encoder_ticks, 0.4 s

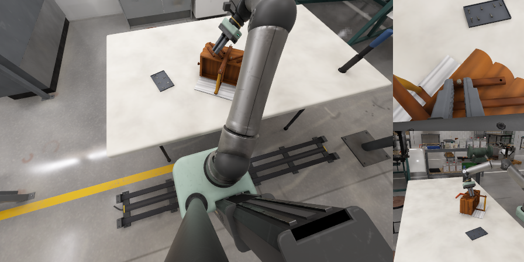R joints 29 42 5 69 29 94 53, 582 -140 183, -11 64 -76, 99 15 -2, 13. Torso joints 397. Base. Camera -11 134 625, 39 -11 -91, -28 -96 0
2381,2528,2103,2828,2381,3121,2649,13,397,0,0,2048

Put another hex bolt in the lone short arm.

2373,2509,2101,2816,2377,3139,2670,13,397,0,0,2048
